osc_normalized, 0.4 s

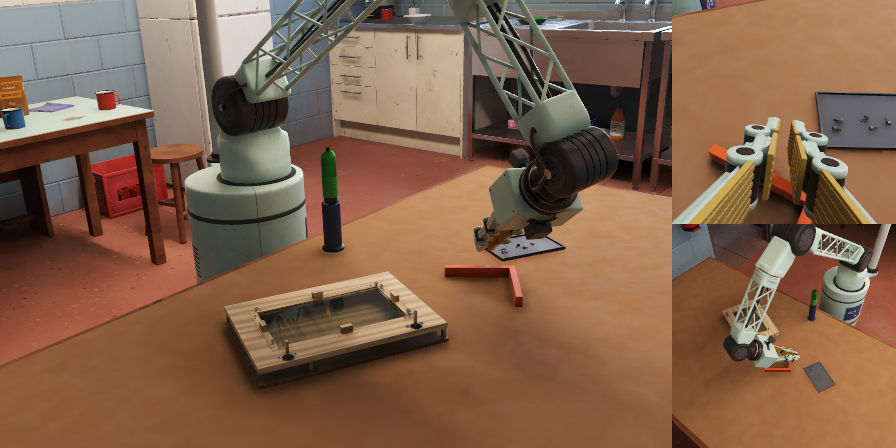R 365 -553 67, 1 77 -64, 100 -7 -6, 11. Base. Camera -254 -1656 574, 26 90 -35, 95 -30 -5

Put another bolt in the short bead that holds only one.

[0.503, 0.203, -0.011, 0.263, -0.053, 0.021, 0.87, 0.000, 0.000, 0.000]
